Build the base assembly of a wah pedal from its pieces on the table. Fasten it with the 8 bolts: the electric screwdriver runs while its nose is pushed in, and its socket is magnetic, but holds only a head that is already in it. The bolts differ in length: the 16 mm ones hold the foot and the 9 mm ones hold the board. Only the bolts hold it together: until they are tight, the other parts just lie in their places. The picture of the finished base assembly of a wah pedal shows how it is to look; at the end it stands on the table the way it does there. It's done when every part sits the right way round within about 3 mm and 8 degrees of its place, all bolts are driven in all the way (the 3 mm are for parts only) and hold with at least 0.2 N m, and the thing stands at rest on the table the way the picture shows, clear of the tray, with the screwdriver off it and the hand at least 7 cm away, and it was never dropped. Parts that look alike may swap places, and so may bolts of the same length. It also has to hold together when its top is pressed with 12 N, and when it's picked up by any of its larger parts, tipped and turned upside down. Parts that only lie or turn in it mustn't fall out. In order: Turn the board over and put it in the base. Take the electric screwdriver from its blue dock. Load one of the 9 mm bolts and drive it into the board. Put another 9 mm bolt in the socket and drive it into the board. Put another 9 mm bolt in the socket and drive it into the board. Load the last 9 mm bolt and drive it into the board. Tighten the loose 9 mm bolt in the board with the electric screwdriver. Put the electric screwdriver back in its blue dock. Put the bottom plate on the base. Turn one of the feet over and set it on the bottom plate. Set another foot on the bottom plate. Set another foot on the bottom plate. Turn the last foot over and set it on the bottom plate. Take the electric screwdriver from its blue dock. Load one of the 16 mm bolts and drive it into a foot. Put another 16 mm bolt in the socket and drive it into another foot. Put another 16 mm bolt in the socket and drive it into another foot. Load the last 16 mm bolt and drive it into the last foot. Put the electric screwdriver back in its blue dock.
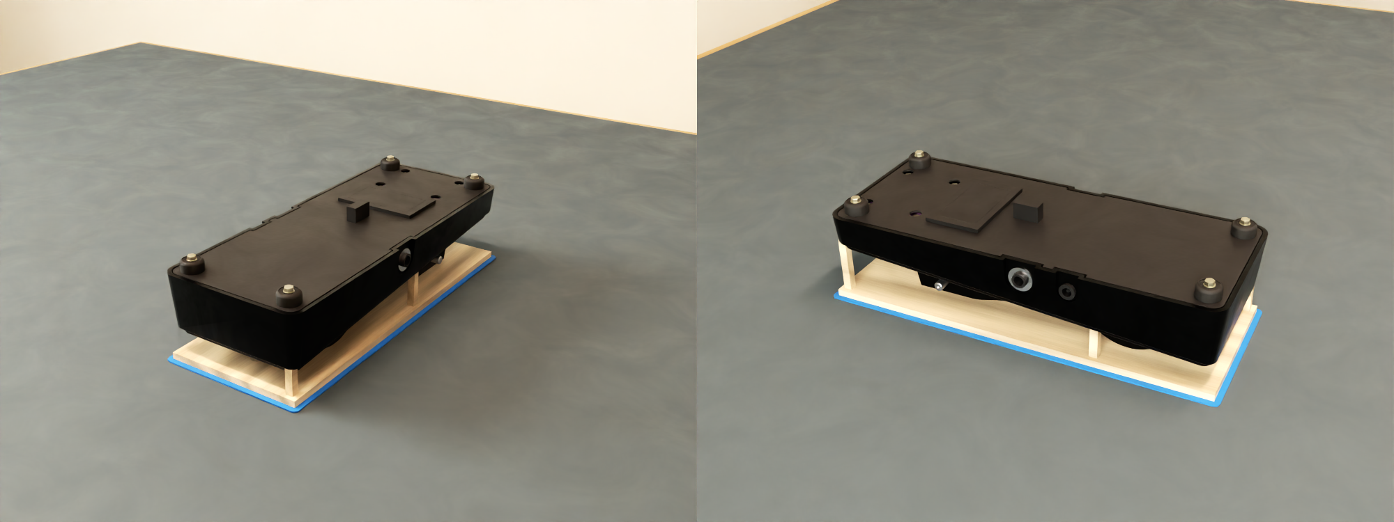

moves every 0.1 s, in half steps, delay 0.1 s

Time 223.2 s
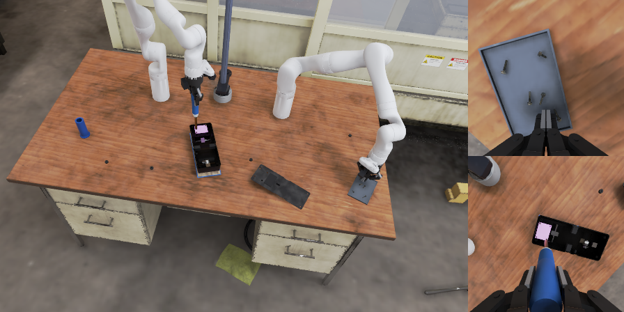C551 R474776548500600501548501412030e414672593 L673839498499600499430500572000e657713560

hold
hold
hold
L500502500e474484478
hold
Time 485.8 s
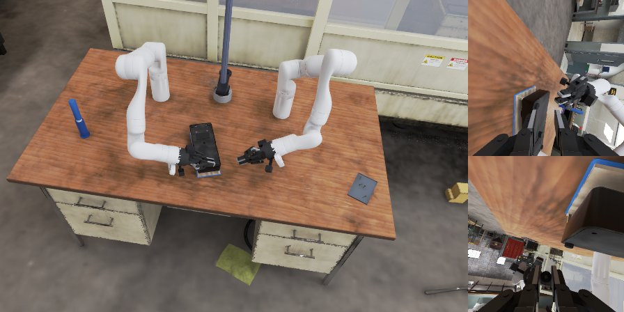C551 R495813493591540513473533590015e416721533 L532811494413547486458414472024e606700533

R492490501448476502500 L593516487533482482500
R492492503448474502500 L595518487533482480503
R490492505448472502500 L601516485531480480496
R490492505446470502500 L603516487531478480500
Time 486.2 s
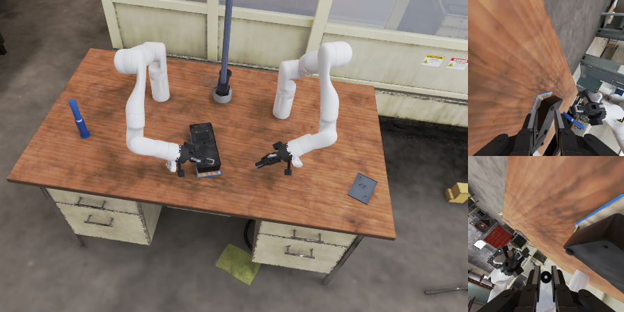C551 R493811493588546513457564564015e415716536 L552814491421561488453429447027e605696536

R492492505446468502500 L605516486531476480493
R492494505446468502500 L605514484532474478500e484498497
R490498505448466502500 L605516484530474478500
R486496505448466502500 L603516483528474478500
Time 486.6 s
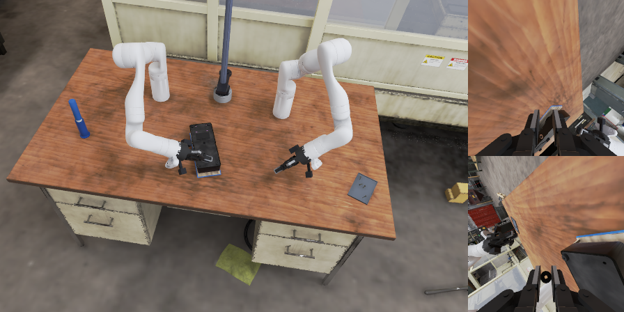C551 R491810494585552513447580529015e415713538 L571817489431572490456447427019e604696536

R486496503448466502500 L603518485528472478497
R486500503450464502500 L601516485526470478500
R486504503450462502500e501490508 L603516485524468478500
R488504503450462502500 L601518483524468480500
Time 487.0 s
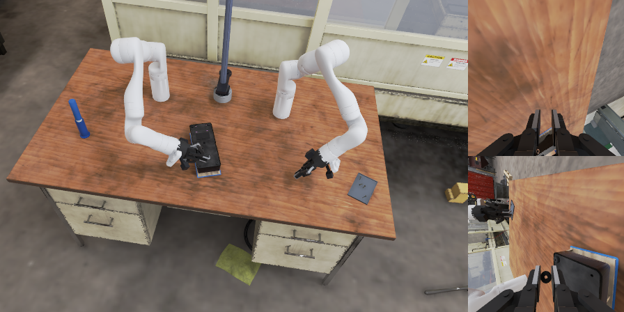C551 R488810495580558514445581478015e413709541 L596820485447584492468472409016e603698533

R490506505452460503500 L601518483522468479497
R490508505452460503500 L599516485520468477500
R490508501452460501500 L599514485518466477500
R490508503454458501500 L599514483518466477500
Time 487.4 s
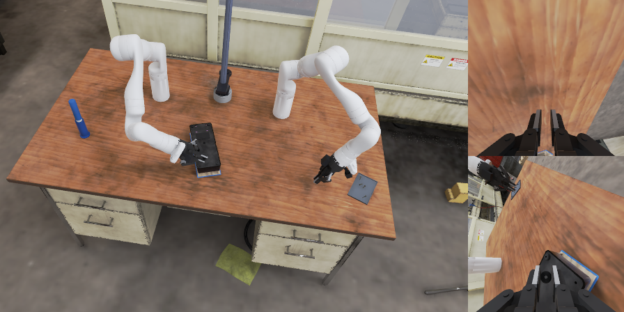C551 R486811495575565514457564437015e412707542 L617824482462592495489490401013e603703528

R492510503456456503500 L603516483516464477497
R490510501456456503500 L605516486514464477500e498538470
R492512503456456501500 L607516488512464477500
R492514503456454501500 L603516485510464477500
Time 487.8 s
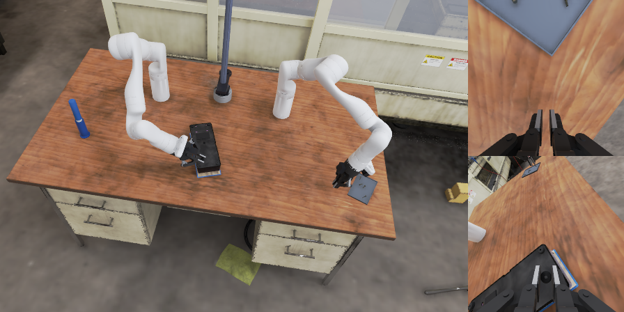C551 R484813496570570515481538409015e410707543 L639827479478597498514501401009e604711522

R494514504460456501500 L601516485508464476500
R494516504464460501500 L595518487508466476500
R494522502470464502500 L585522490505470480503
R494530502476472500500 L567530491503476484503
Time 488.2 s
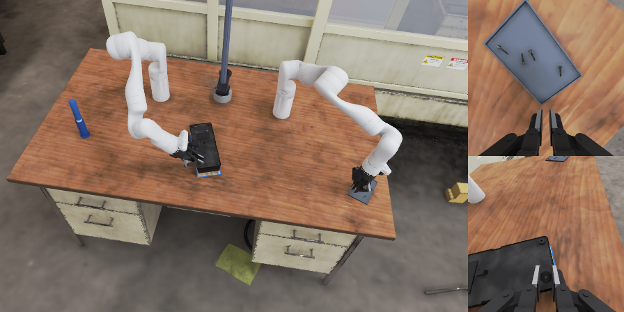C551 R483816496565575515511511401015e409708542 L660830476494600500539502408009e606720517

R498530500484482501500 L547534493501484488503
R498526502492492501500 L520530495500492494497
R500518500498496500500 L508520499
hold
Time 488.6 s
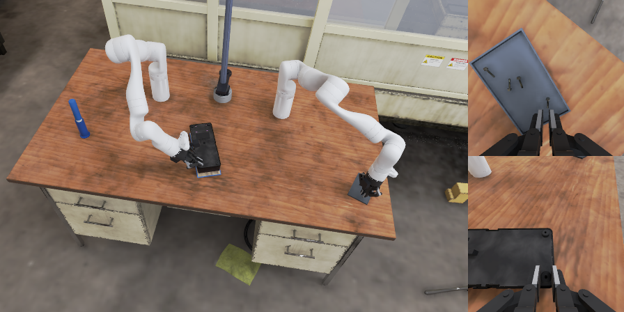C551 R482822497563576515523501403015e408710540 L668836475500600501548501412007e608725514

R500502500
hold
hold
hold
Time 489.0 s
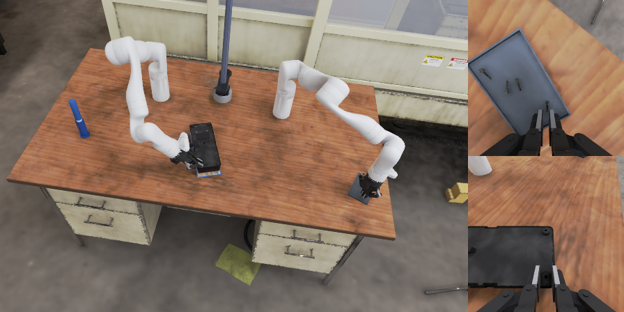C551 R482823497563576516523501403015e408711540 L668837475501600501548501412007e608725514

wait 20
R500502500
R500504500
R502506500
hold
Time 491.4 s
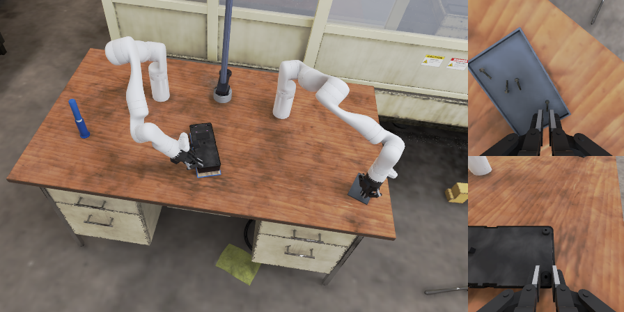C551 R482823497563576516523501403015e408711540 L668837475501600501548501412007e608725514

hold
hold
hold
hold
hold
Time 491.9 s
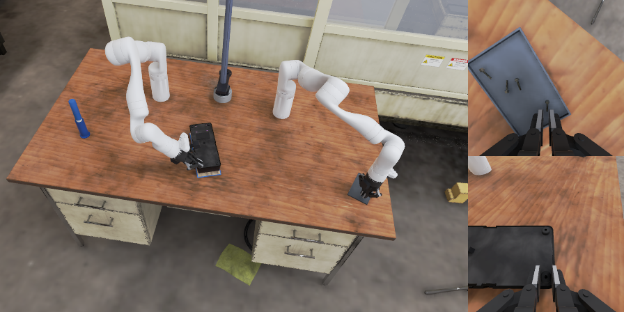C551 R482823497563576516523501403015e408711540 L668837475501600501548501412007e608725514

hold
hold
hold
hold
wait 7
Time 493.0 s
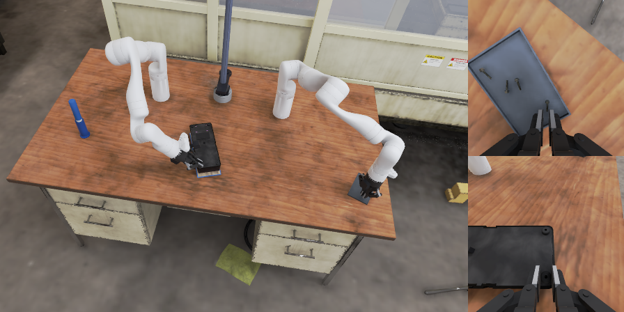C551 R482823497563576516523501403015e408711540 L668837475501600501548501412007e608725514

hold
hold
R500502500500500500514
R500502500500500500511
hold
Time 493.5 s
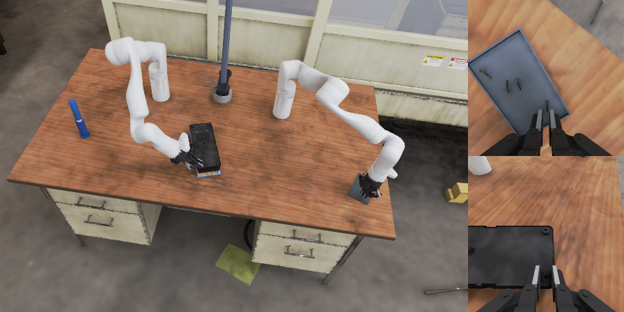C551 R482823497563576516523501403030e408711540 L668837475501600501548501412007e608725514

hold
hold
hold
hold
hold
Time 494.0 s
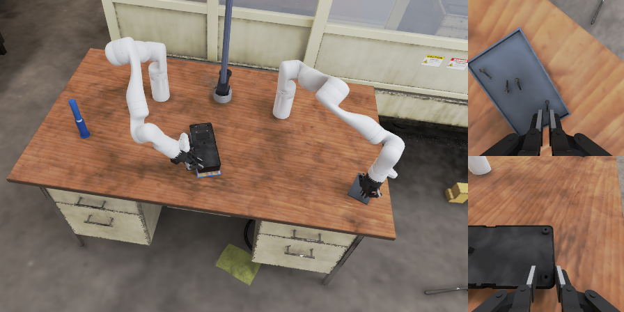C551 R482823497563576516523501403026e408711540 L668837475501600501548501412007e608725514

hold
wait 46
R498492502
R494478504
R477462508504504504504e504466526
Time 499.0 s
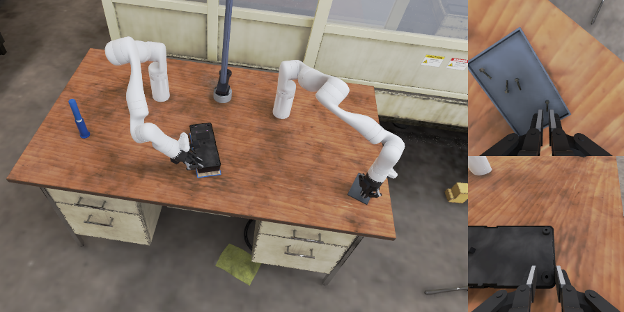C551 R482821497563576516523501403026e408710541 L668837475501600501548501412007e608725514

R453454517507510509500
R430454525509516513503
R414464528511520515500
R410470532513520517500
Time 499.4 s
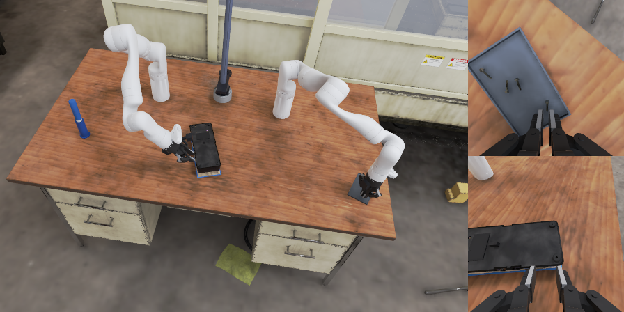C551 R471813501559580514514507401029e407702548 L668837475500600501548501412007e608725514

R405476535513520517500
R405474537511522517504 L500500500
R401476537511522517500
R403474535511522517505
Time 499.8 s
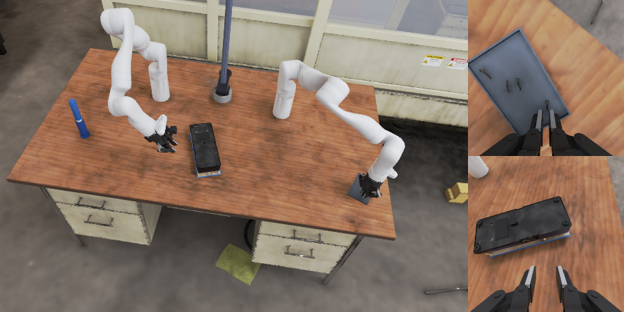C551 R449807509550586512495517401034e404690562 L668837475500600501548501412007e608725514

R401474533511522517500
R405474535511522517500e503470544
R403476535511524517500
R405478535509524515504
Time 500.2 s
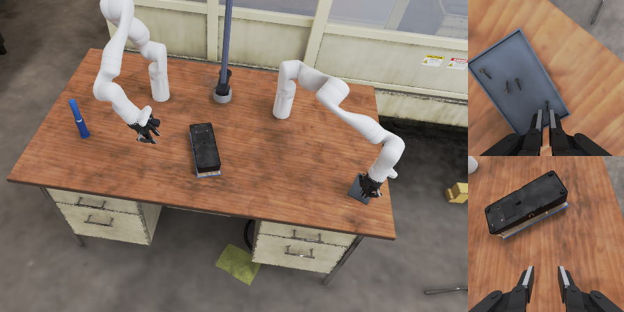C551 R428802516542590510476522405034e403683572 L668837475500600501548501412007e608725514

R402476531509524515500
R406476531507524517500
R407474533507524517500
R409474536507524517503
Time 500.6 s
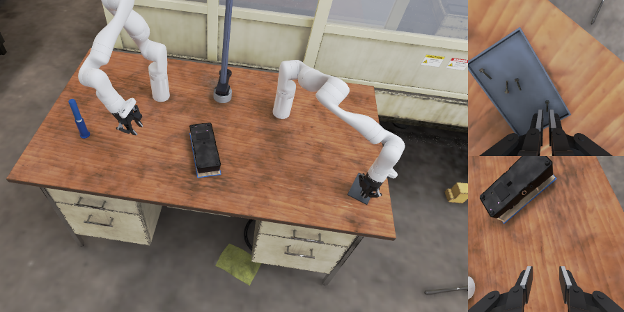C551 R410797522535593508459523411038e402680578 L668837475500600501548501412007e608725514

R405474535507524517500
R407474535505524514500
R403474533503526514500
R404474531503526516503
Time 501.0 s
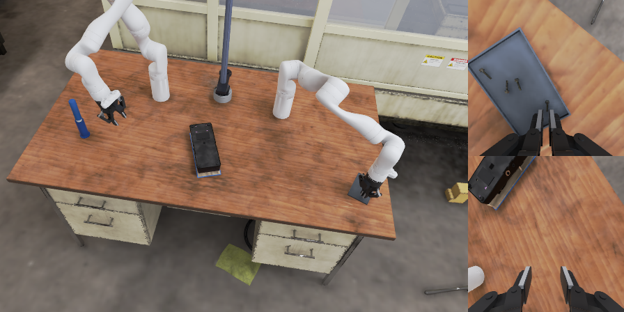C551 R391792529526596506442521421041e402677586 L668837475500600501548501412007e608725514

R404472531503526516500
R403472533503524514500
R401472533503526514500
R401474535503526514506
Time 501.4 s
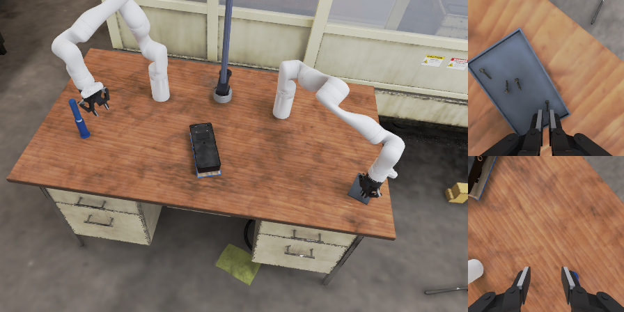C551 R367785537515599503424514436044e400675592 L668837475501600501548501412007e608725514

R403476533501526514500
R405478533499526514500e496500506
R410478532499524514500
R420482528499522512500
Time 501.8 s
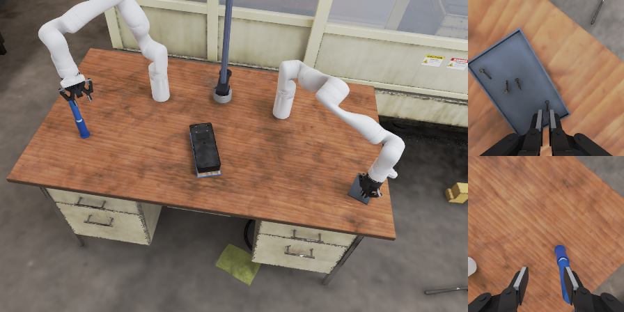C551 R350781543507600501414507450050e399674593 L668837475501600501548501412007e608725514

R434492523499518510500
R455504517499512508500
R475512508500506504500
R490512505500504502500
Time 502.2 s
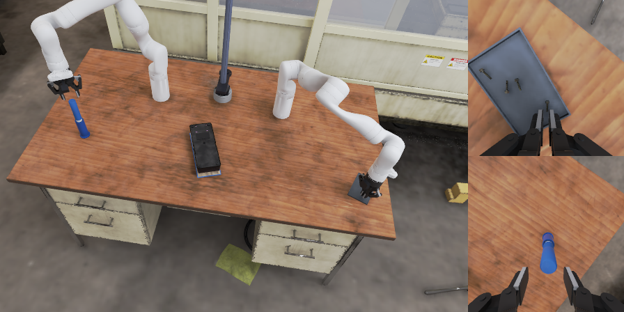C551 R337780548501600500408501460050e396675593 L668837475501600501548501412007e608725514

R498508502
hold
hold
hold
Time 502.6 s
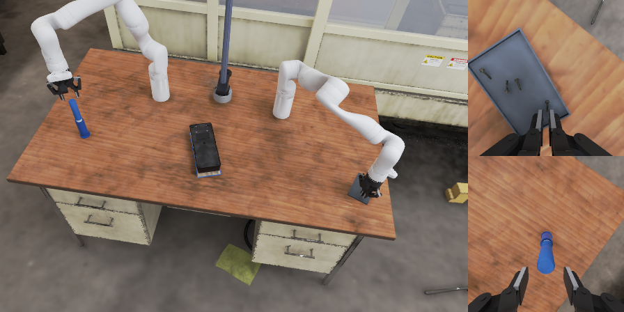C551 R337781548501600500408501461050e396675593 L668837475501600501548501412007e608725514

hold
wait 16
R500510500500500502500
R500524498
R500540498500500502500
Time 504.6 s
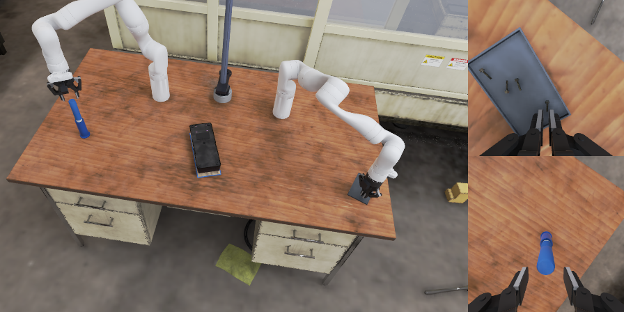C551 R337783548500600500408500461050e396675592 L668837475501600501548501412007e608725514

R498552498
R500552500
R502544502
R500530500
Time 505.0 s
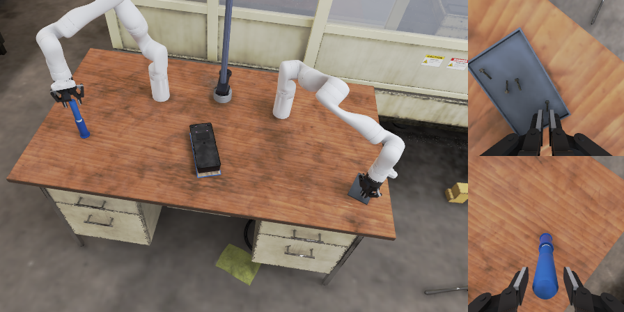C551 R337793548499600500408500461050e394677589 L668837475501600501548501412007e608725514

R500524500
R500514498
hold
hold
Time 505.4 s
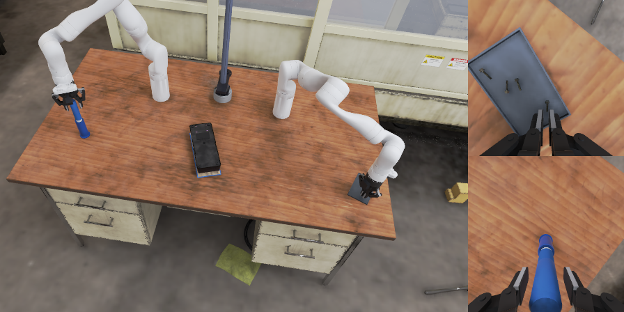C551 R337797548500600500408500461050e393678588 L668837475501600501548501412007e608725514

R500498500500500502460
R500498500500500502460
R500500500500500500460
R500500500500500500464
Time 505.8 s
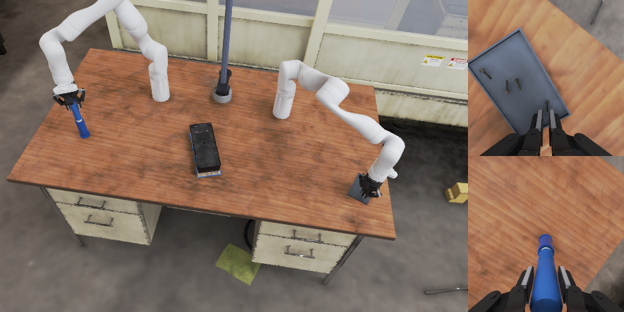C551 R337796548499600500408499461030e393677588 L668837475501600501548501412007e608725514

hold
hold
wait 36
L500502500
L500508498
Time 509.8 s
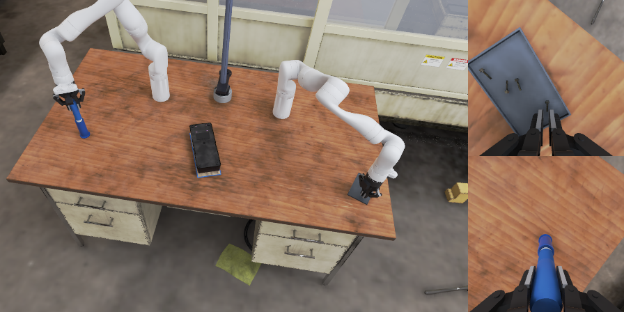C551 R337796548499600500408499461030e394677588 L668837475501600501548501412007e608725514

L500516498
L500518498
L502512500
L500506500
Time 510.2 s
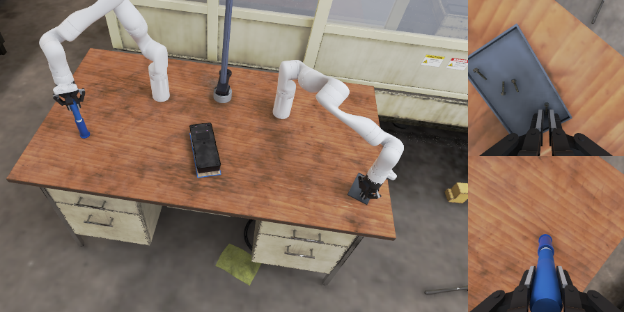C551 R337796548499600500408499461030e394677588 L668840475500600501548501412007e609727513

hold
hold
L500502500
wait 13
L500502500500500500497
hold
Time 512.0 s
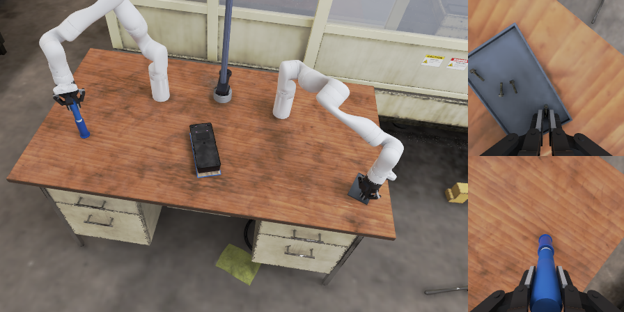C551 R337796548499600500408499461030e394677588 L668840475500600501548501412007e609727513

hold
hold
hold
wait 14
R500488500 L498490500500502500500
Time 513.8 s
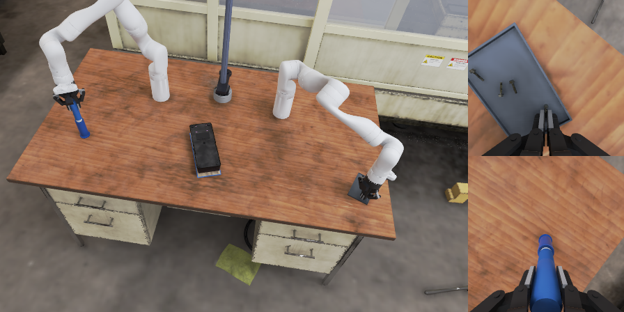C551 R337796548499600500408499461030e394677588 L668840475501600501548501412002e609727513

R498468500 L496474500500504502500
R496436500 L488462499498514504500
R496412500 L476466502498528506500
R498398500 L459482507497542508500e502464522
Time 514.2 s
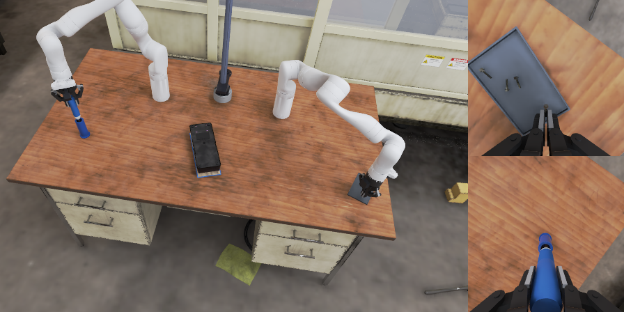C551 R337788548499600500408499461030e395676590 L667835475499600500542501409002e608724515

R500394500500500498500 L449492506495554510500e522454534
R516400499500498496500 L447496506495560512500e541450545
R536410497500498496500 L443500506493562512500e551456550
R563432492500496494500 L441500506491560511500e553462550
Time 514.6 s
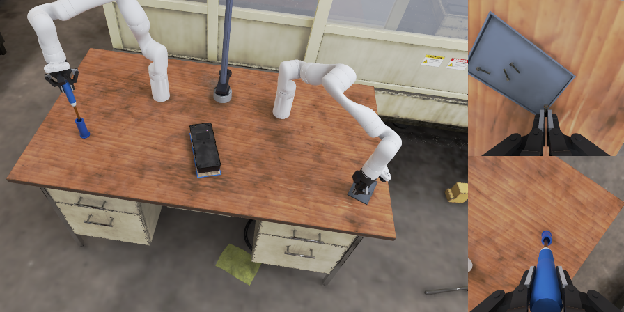C551 R339767548500600500408500460030e399674596 L656834477491600499503500400002e612715522

R583458490501494492500 L443498508489560511500e551468548
R597482489503494490500 L445500508489558511500e545478541
R605492489503494490500 L447498506487558511500
R605500489501494490500 L445500506487558511500
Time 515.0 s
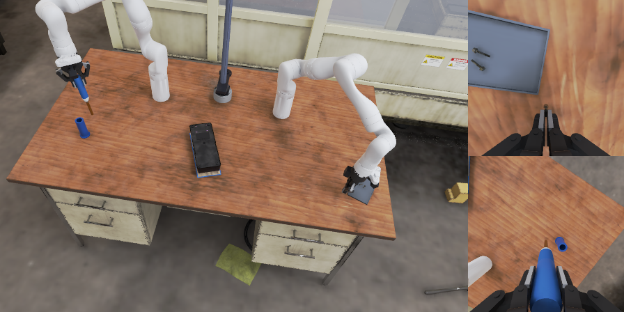C551 R359759545507600501410507457030e407671603 L643834478482598497456489411002e624708532

R603502489501494490500 L446500504485556511500
R603502485501494488500 L443504506483556511500
R605502484501494488500 L445502508483556511500
R604502481501494488500 L449502508481556511500
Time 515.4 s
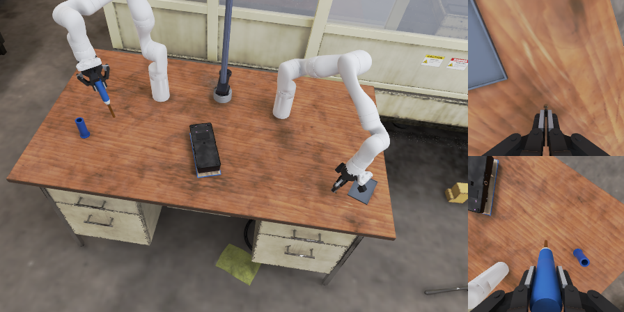C551 R381760543514599502413513453030e411669607 L631834479473596496425476438002e628706536

R602506477501492488500 L447502508479556511500
R602510473501492488500 L447502510479556511500
R604512471499494488500 L443500508477556510500
R606514472499494488500 L441500506475556510500
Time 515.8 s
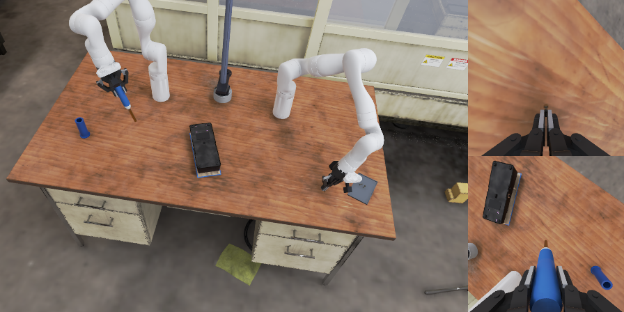C551 R400762538521598503416519449030e413669608 L621834481465594494410465472002e632706539

R605514467499494488500 L441504508475556510500
R605514463501494488500 L441502508473556510500
R601516461501494488500 L441502508471556510500
R597518459499494488500 L441500508469554510500
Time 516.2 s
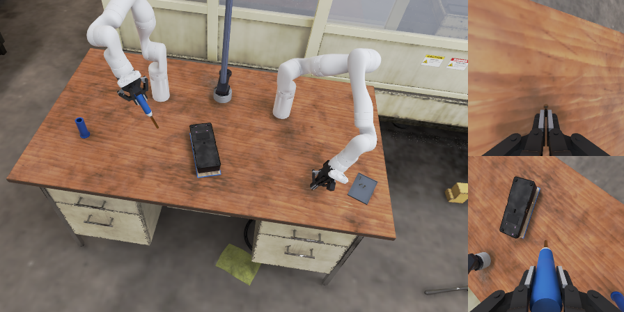C551 R425766530529596505421527445030e415670602 L607835483455589493412458523002e639708543

R597522457499494488500 L441500506469554510500
R597522455497494488500 L443500506467554508500
R597522455497494488500 L441500506465552508500
R595520457497494488500 L443500506465552510500
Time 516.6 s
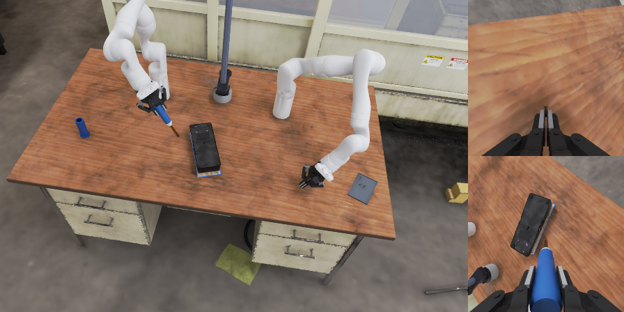C551 R445771521537593505426533441030e416673592 L595835484447585492432464564002e646712545

R595520455499494488500e522518445 L445502506465550510500
R593520455499494488500 L443502506463550509500
R594522453499494488500 L447502506463546507500
R596522453497496488500 L453502507465542508500
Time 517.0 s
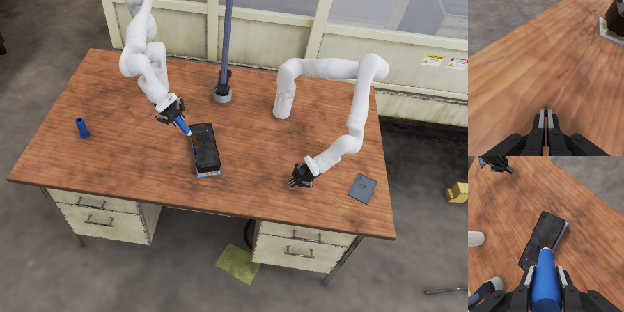C551 R463775513543590507431538438030e420676583 L585836485440580491459479589002e651718546

R598522453497496488500 L460500505470536506500
R596524453497494488500 L466500506476528504500
R596524453497494488500 L476500504484518505500
R596524453497496488500 L486502505490512503500
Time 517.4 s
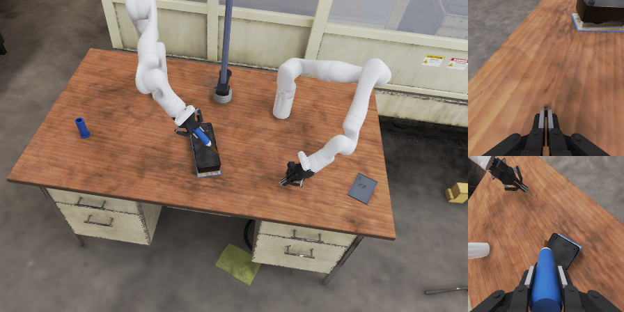C551 R486781502550586508437543435030e426685567 L577836486435575490483498599002e658726547

R596522451497496488500
R596522451497494488500
R594520453497494488500
R595520455497496488500
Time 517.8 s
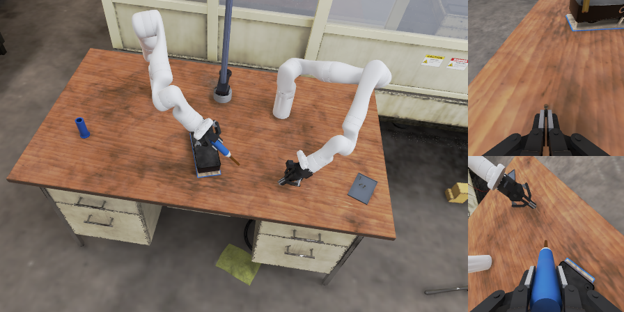C551 R506786492557582509444546432030e433695555 L576836486434575490486500599002e658727547

R596520453497496488500
R596522453497496488500
R593526459497496488500
R589528466497496490500
